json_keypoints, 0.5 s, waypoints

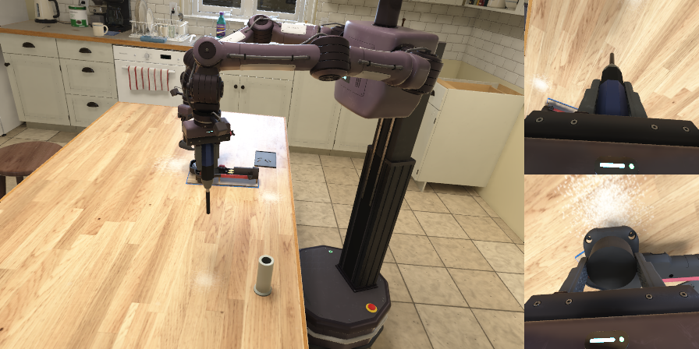R 622 -283 157, 0 0 -100, -72 -70 -1, 65. L 658 193 272, -3 -6 -100, 100 8 -4, 32. Base. Camera 833 1038 725, -32 -81 -48, -94 32 9
{"right": {"points": [621.7, -283.1, 276.8, 652.6, -253.1, 157.1, 591.9, -312.2, 156.6]}, "left": {"points": [661.8, 200.8, 392.0, 684.0, 195.3, 271.3, 632.0, 191.0, 273.3]}, "base": [0.0, 0.0, 0.000]}

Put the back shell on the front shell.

{"right": {"points": [602.8, -253.9, 296.2, 639.4, -248.5, 176.1, 565.5, -258.8, 176.3]}, "left": {"points": [659.9, 200.7, 393.0, 666.8, 194.0, 273.0, 646.9, 192.4, 273.6]}, "base": [-0.2, -0.5, 0.000]}
